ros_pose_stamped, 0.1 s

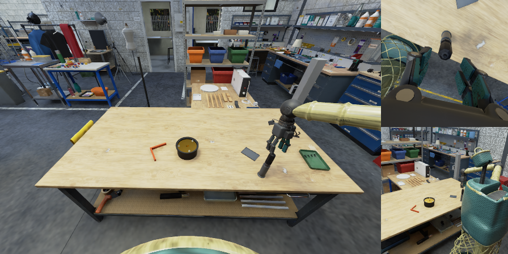R 659 -452 255, -14 -2 -99, 16 -99 0, 60. Base. Camera 137 1 798, 79 2 -61, 3 -100 0
pose: {position: {x: 0.6587, y: -0.4521, z: 0.2546}, orientation: {x: 0.994, y: 0.079, z: -0.069, w: 0.006}}
gripper: {position: 0.0600}
base: {forward: 0.0000, left: 0.0000, turn_left: 0.000}

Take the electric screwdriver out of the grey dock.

pose: {position: {x: 0.6589, y: -0.4518, z: 0.2501}, orientation: {x: 0.994, y: 0.079, z: -0.069, w: 0.006}}
gripper: {position: 0.0481}
